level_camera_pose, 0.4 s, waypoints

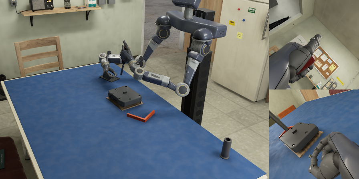R -126 894 1947, 78 45 -44, -49 -1 -87, 0, tips 17 39 106, 19 52 108, 7 45 63, -10 43 56, -22 42 51. L -32 623 1882, 12 -34 93, 92 38 2, 0, tips 69 -94 79, 21 -46 89, 5 -34 78, -11 -29 64, -27 -38 72. Base. Camera 1728, 1 45 89, 100 -2 0
R468723737578545456451499413000t500500500i500500500m500500500r500500500l500500500 L492656721512466593592538502000t500500500i500500500m500500500r500500500l500500500 B500500500

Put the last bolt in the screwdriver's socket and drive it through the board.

R477722726586522454452502412000t503521485i505480483 L496658723519465592591542497000t496498501i500502495m500499493r500498496l500499497
